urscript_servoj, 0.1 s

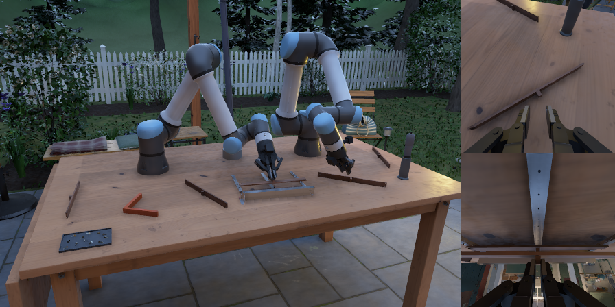R joints 55 33 121 183 133 -129, 417 33 62, 76 -9 -65, 13 99 1, 7. L joints 10 17 117 116 122 122, 491 339 77, -16 57 -81, 96 29 1, 26. Camera 1639 -570 612, -90 31 -32, 32 95 1
servoj([0.9561, 0.5732, 2.1156, 3.1995, 2.3141, -2.2551]) # right
rq_move(235) # right
servoj([0.1676, 0.2899, 2.0424, 2.0300, 2.1243, 2.1214]) # left
rq_move(178) # left

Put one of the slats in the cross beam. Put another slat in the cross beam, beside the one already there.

servoj([0.9545, 0.5758, 2.1136, 3.1988, 2.3138, -2.2557]) # right
rq_move(255) # right
servoj([0.0847, 0.3612, 1.9105, 1.7820, 2.0507, 2.4196]) # left
